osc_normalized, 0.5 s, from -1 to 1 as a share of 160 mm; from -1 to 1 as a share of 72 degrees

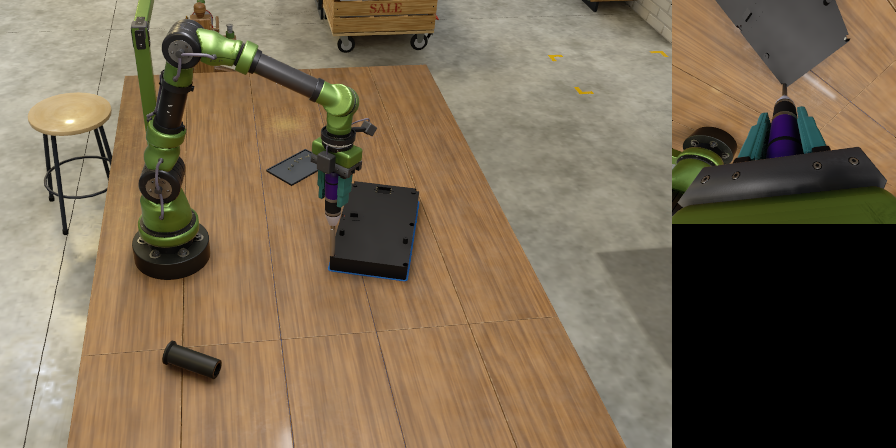R 352 -83 961, -4 -3 -100, 71 -71 -1, 38. Camera 143 -1389 1902, 13 78 -61, 99 -14 3

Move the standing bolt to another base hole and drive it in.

[0.006, -0.003, -0.022, 0.000, 0.000, 0.000, 0.38]
